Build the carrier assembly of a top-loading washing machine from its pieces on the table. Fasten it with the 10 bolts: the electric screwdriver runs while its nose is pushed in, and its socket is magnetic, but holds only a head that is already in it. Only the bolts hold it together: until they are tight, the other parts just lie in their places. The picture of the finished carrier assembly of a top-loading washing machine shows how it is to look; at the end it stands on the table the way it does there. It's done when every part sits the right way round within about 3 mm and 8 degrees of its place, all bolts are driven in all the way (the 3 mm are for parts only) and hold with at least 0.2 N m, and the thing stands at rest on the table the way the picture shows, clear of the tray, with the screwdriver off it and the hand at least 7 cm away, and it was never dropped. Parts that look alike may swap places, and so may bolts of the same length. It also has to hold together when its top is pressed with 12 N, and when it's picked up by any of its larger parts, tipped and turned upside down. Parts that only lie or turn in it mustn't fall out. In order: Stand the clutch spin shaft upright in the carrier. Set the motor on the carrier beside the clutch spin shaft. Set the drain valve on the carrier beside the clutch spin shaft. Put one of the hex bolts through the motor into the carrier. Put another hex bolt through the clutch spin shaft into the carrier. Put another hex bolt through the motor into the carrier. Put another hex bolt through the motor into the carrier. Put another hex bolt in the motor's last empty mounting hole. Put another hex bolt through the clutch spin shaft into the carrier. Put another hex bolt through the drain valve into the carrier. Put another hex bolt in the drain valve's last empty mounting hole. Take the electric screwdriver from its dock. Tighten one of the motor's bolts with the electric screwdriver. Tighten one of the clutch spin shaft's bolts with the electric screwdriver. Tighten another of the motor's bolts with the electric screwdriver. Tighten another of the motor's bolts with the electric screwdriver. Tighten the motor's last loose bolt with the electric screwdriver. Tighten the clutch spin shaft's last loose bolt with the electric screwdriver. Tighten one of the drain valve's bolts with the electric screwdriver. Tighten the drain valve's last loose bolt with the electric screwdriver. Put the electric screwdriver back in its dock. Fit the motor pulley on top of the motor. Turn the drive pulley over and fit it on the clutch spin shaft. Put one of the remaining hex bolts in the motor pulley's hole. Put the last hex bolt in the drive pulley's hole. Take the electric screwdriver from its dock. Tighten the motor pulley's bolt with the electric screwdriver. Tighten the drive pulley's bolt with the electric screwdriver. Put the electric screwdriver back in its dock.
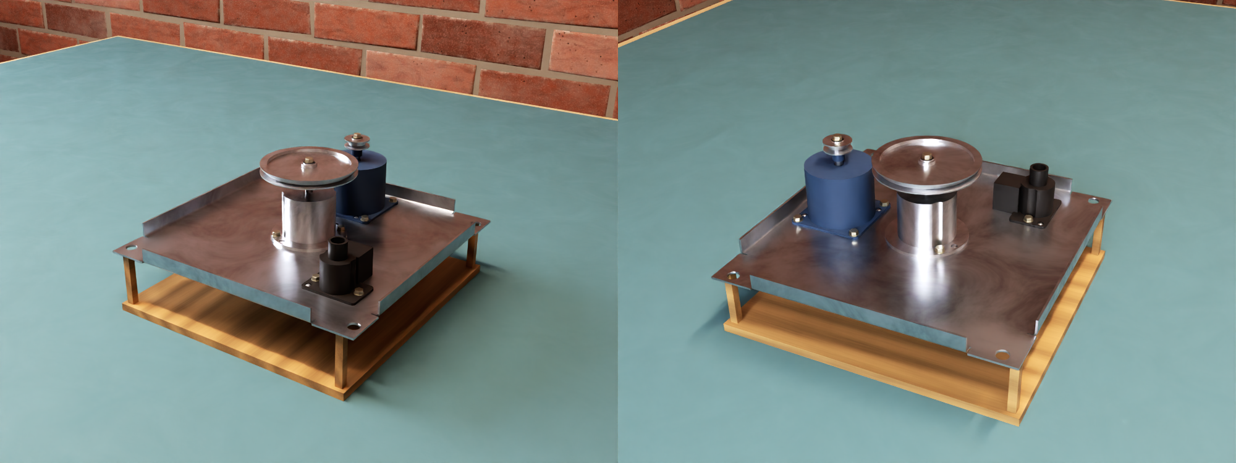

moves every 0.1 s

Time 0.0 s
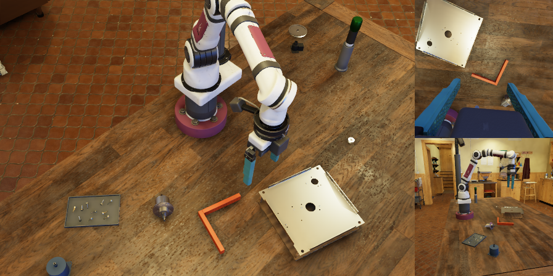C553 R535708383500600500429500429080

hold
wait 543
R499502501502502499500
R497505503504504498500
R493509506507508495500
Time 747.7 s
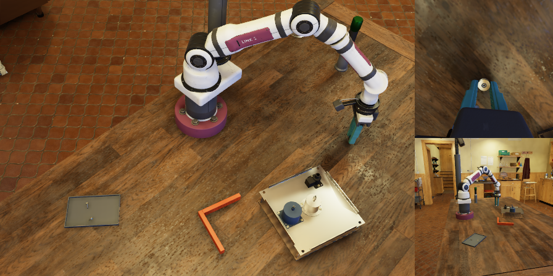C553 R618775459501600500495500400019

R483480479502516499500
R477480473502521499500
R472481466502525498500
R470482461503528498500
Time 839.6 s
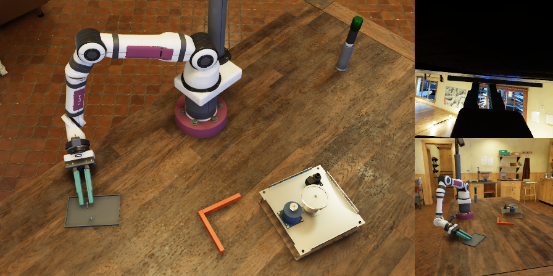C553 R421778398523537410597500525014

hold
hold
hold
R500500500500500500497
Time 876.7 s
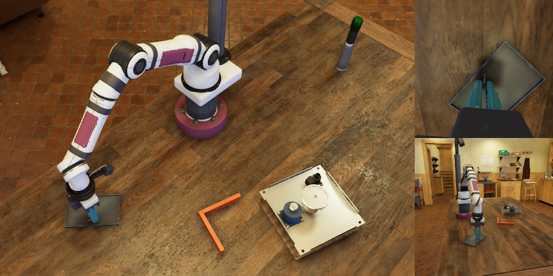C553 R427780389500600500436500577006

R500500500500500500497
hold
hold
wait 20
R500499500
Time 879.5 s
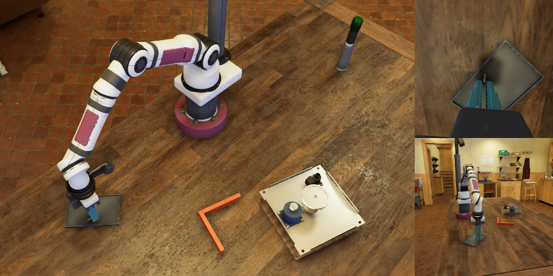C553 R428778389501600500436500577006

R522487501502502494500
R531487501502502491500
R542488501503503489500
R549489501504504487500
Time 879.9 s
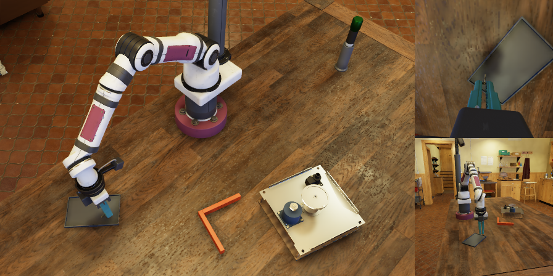C553 R441772389511599504439504579006

R552491502505504486500
R554492502505504485500
R556492502505505485500
R556490501505505485500
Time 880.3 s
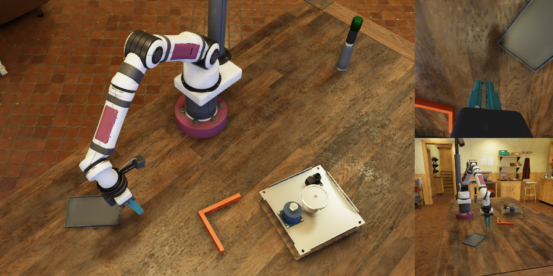C553 R463769390530595509446509584006

R556489502505504485500
R556488503506504484500
R555488503506504484500
R555488502506504485500
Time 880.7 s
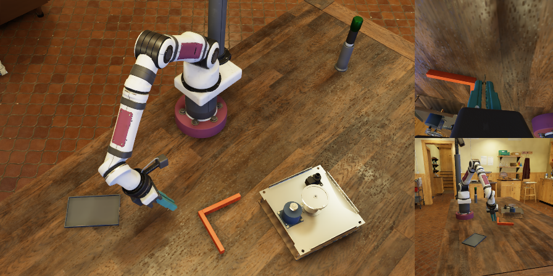C553 R486764391549586514453513587006

R554489502506504485500
R554489503506504485500
R555489502506504485500
R555488501507503485500
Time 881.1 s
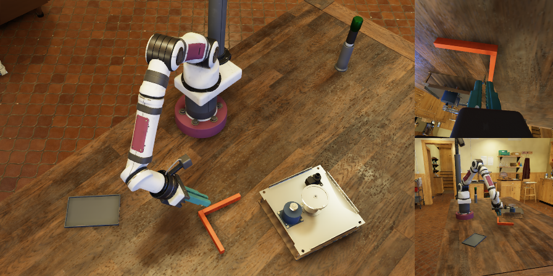C553 R509759392566573518461513591006

R555488501507503485500
R555488500507503486500
R554488500507503486500
R554488500507503485500
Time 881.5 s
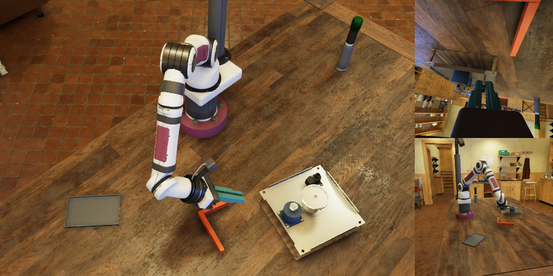C553 R531754393579557522466511593006

R554488501507503485500
R554488500507503486500
R554488501508503486500
R552488501508503486500
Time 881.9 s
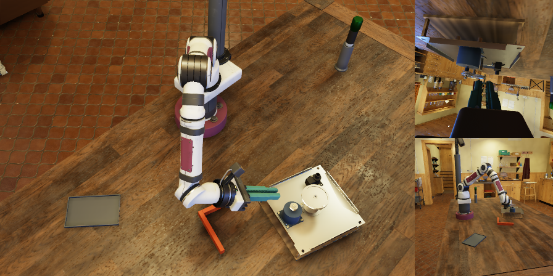C553 R554749393589539525471506595006

R550489502507503486500
R546490501506502488500
R538493501506502490500
R528498501505501492500
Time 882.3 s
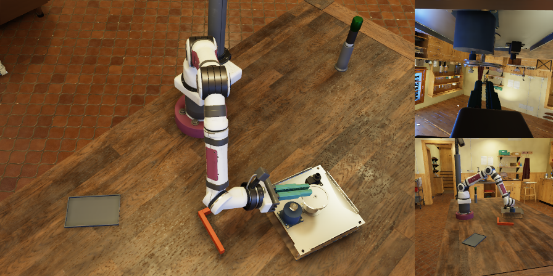C553 R573745394594521526473501596006

R518501500503501494500
R510503499
R505504500500501498500
R501503500
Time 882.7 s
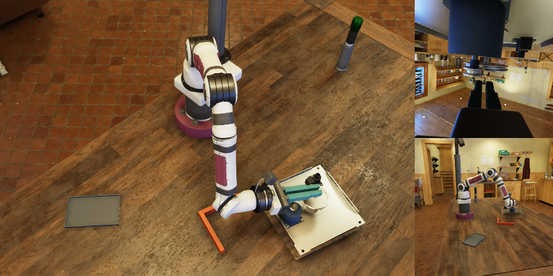C553 R579746394596515526474500597006

R500502500
hold
hold
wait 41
R500501500
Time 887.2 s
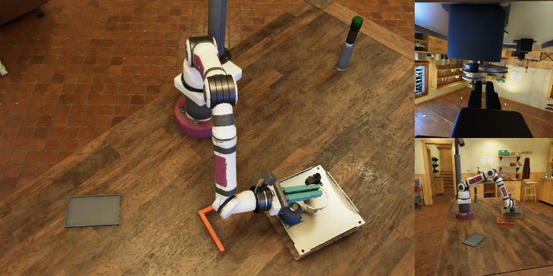C553 R579747394596515525475500597006

R500503500
R499503499
R500503499
R500503500
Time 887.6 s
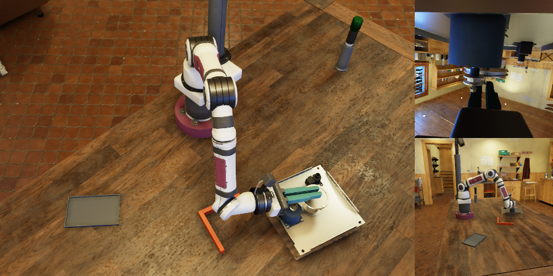C553 R578748394596515525474500597006

R501503500
hold
hold
R500501501
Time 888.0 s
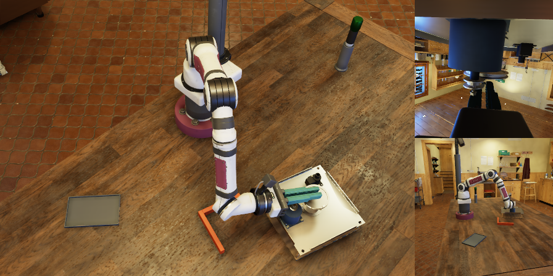C553 R579749394596514525475500597006

hold
R499501501
hold
R499501500
hold
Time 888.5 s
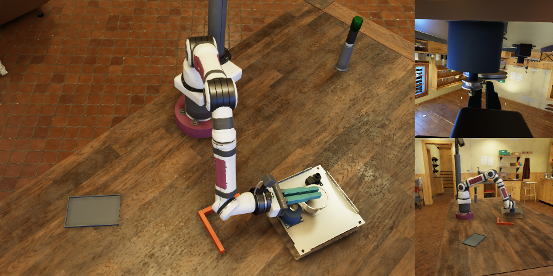C553 R578749394596515525475500597006

R500501500
hold
R501501500
hold
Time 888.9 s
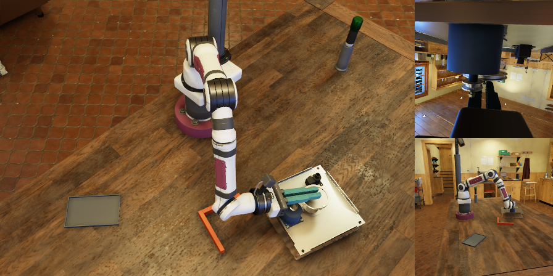C553 R578749394596515525475500597006

hold
hold
hold
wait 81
R500501500
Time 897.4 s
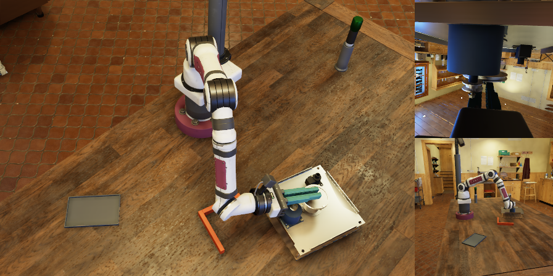C553 R578749394596515525475500597006

R500502500
R499503500500500500504
hold
R500501500
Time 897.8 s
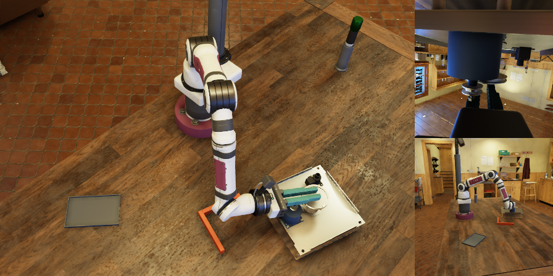C553 R578750394596515525475500597010

hold
R500499500
R500496500
R501492501
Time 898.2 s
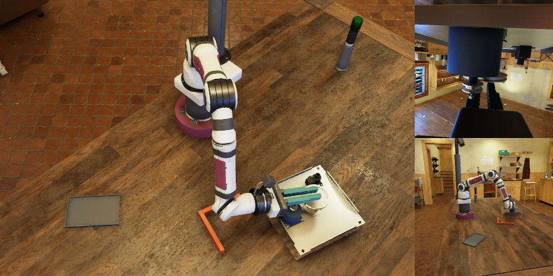C553 R578749394596515525475500597010

R502489504498500501500
R503488509494499501500
R505487517489497501500
R508486525484495501540
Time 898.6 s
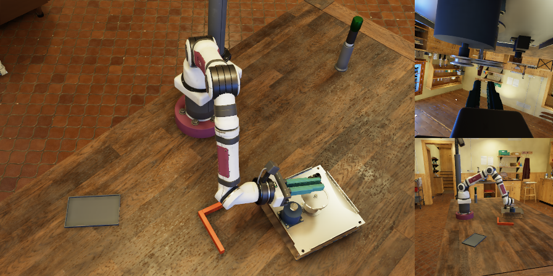C553 R580744399595519525472511596010

R513488535479494501540
R516490542474492502540
R516492547470490503528
R515493549469489503500
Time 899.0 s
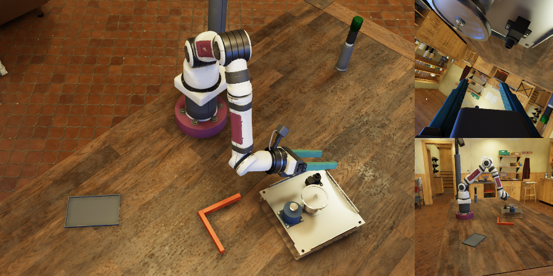C553 R586740417591532525462545581055

R516495551469487502500
R517495552469486502500
R518493552470485503500
R518492551470483503500
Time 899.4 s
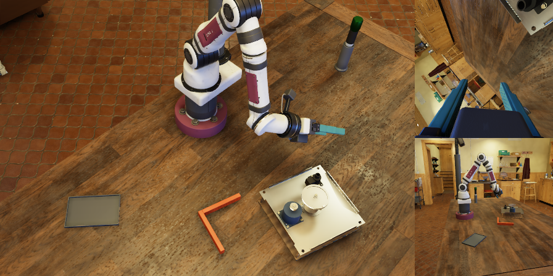C553 R593738436586545524449570551055

R518493551471482503500
R517494551472481503500
R517494551473481503500
R517494551473479503500
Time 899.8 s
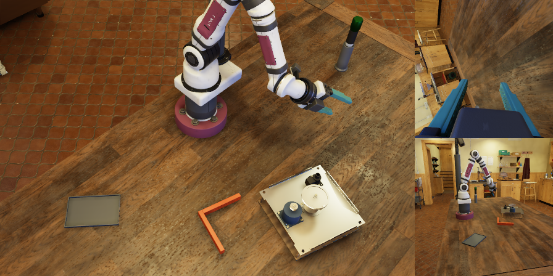C553 R601735460576561523438578498055

R517494550474478504500
R517493549475478504500
R516492551476476504500
R514492551478475504500
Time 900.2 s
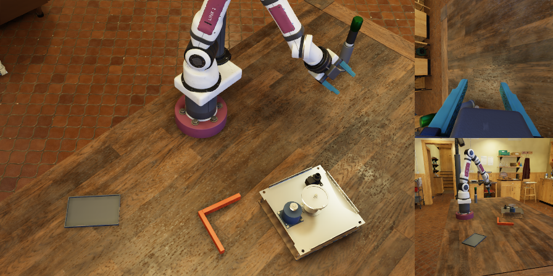C553 R607733481565573521442565452055

R514492548480476503500
R514492545482476503500
R515492547482475504500
R516492548481474504500
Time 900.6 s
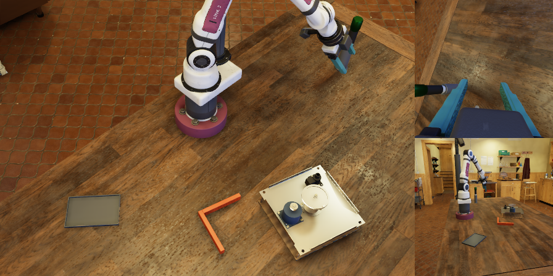C553 R612730498554581520458547422055

R516492550481472504500
R516493551483471505500
R516493552484471505500
R516493552485470505500
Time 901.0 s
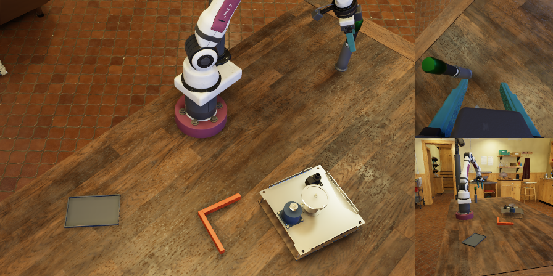C553 R619727521539591516497518402055

R516493551487470506500
R516494549489472506500
R514497542491475504500
R512501534493479503500
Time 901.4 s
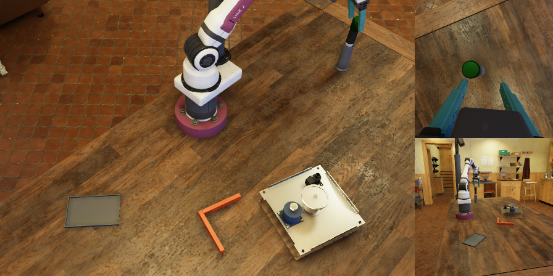C553 R624725539526596513533503406055

R510505524496485503500
R508507517498490502500
R505507509499495500500
R503506503
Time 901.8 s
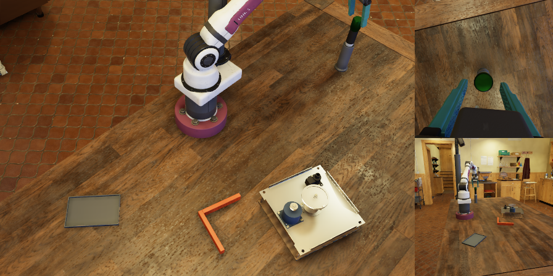C553 R627728545522597512544501410055

hold
R501501500
hold
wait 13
R501503500
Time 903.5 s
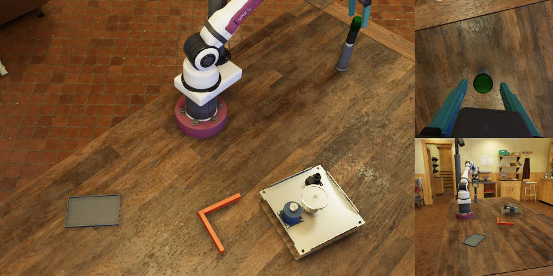C553 R627728545523597512544501410055

R502507501
R503515502
R504522503
R505526503499500500500
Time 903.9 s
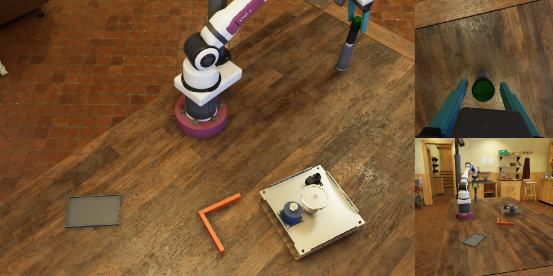C553 R629734546522597512544501410055

R506527504
R505523504
R504518503
R503512502
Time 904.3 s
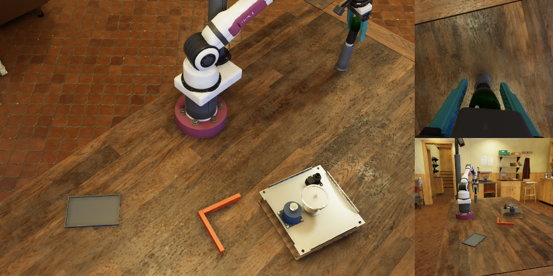C553 R631745547522597511544500410055

R503508501
hold
R500501500
R500500500500500500460
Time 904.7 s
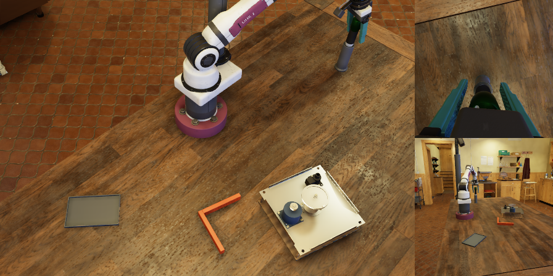C553 R631746548522597511544500410055

R500500500500500500460
R500500500500500500460
R500500500500500500460
hold
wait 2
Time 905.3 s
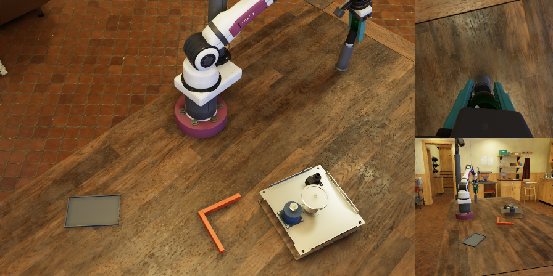C553 R631746548522597511544500410034

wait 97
R500499500
R500497500
R500490500
R500483500500500499500
R500473500
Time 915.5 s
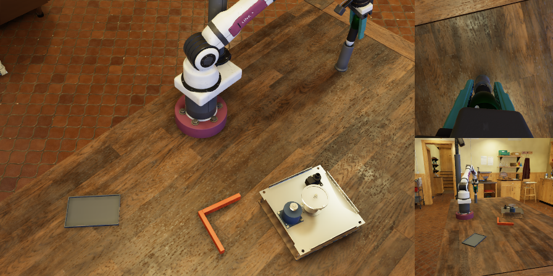C553 R631742548523597511544500410034

R500465500
R500458499
R499455498
R497456492500502500500
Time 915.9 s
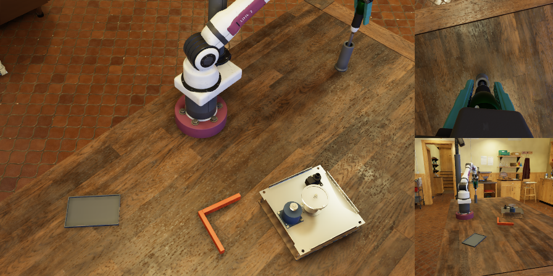C553 R631729547523597511544500410034

R495459484500504500500
R492465475500506501500
R488469466500508502500
R484474460500509502500
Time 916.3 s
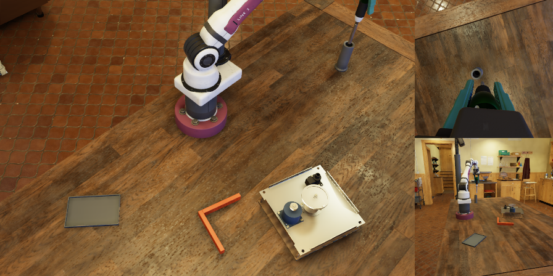C553 R628711538523597510537501407034

R482479456499510502500
R480484453499511502500
R479488451499512502500
R479493451499512502500
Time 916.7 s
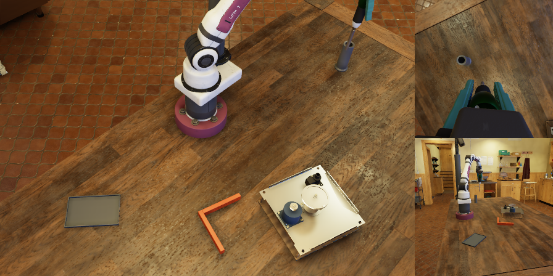C553 R620704519524597507522502403034

R479497451499512503500
R478499450499512502500
R478499449499512502500
R478499448499511502500
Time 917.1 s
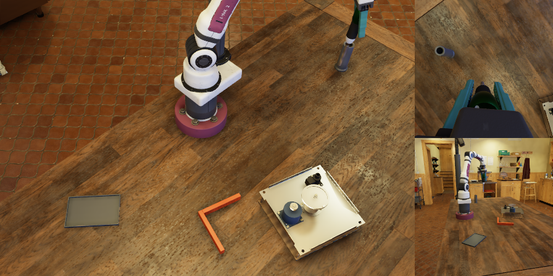C553 R611703498523597503506502400034

R479499448499511502500
R479500448498512502500
R479500448498512501500
R479499448498512501500
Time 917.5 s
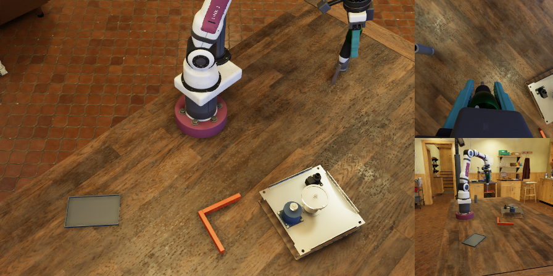C553 R603703477522598499490501401034

R478499449499512501500
R478499450499512501500
R478499449499512501500
R479500449498511501500
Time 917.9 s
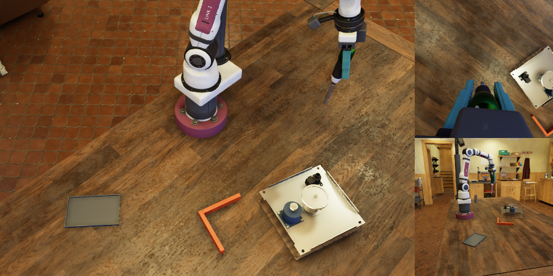C553 R594703456521598496473502404034

R480501449498511501500
R481501449498512500500
R481501448499512500500
R480501449498512500500
